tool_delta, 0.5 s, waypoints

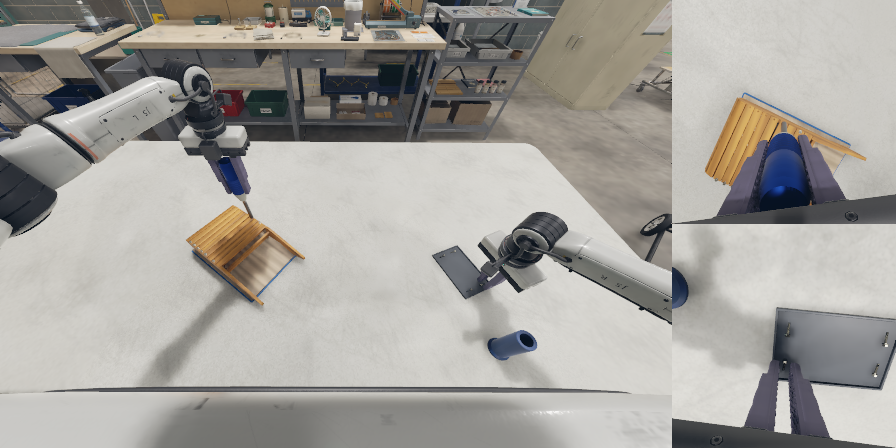R 415 586 256, 17 98 6, -33 0 95, 13. L -265 418 450, 0 100 0, 100 0 -1, 37. Base. Head 0 52. Camera 608, 0 79 62, 100 0 0

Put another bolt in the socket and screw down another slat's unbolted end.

R501500504500500500494 L500500505500500500463 B500500500 E500501
